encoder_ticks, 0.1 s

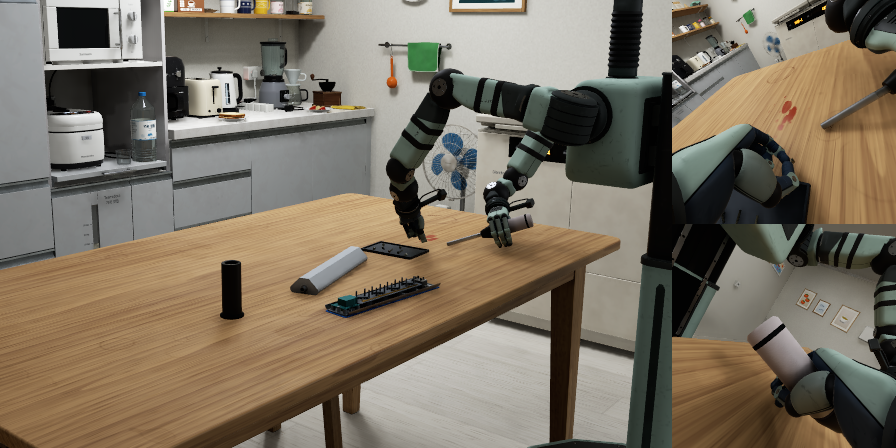R joints 89 22 28 85 -28 -54 -95, 338 -49 785, -49 32 -81, -22 85 48, 0, tips 13 40 101, 18 43 103, 4 30 98, -10 38 99. L joints 104 -2 -8 82 -44 -3 -23, 515 75 779, -28 -25 -93, -75 66 4, 0, tips 15 -34 90, 16 -45 91, 6 -37 53, -9 -36 48. Torso joints 714. Base. Camera -705 1867 1326, 63 -74 -23, -76 -65 1
3056,2304,2369,3019,1726,1428,964,0,13,40,101,18,43,103,4,30,98,-10,38,99,3233,2030,1961,2978,1545,2018,1788,0,15,-34,90,16,-45,91,6,-37,53,-9,-36,48,714,0,0,2048

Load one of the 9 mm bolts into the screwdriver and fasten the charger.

3059,2304,2368,3020,1727,1428,965,0,21,64,87,16,20,88,4,27,95,-10,37,99,3181,2025,1983,2872,1502,1929,1781,0,15,-38,89,16,-41,89,6,-37,53,-9,-36,48,714,0,0,2048
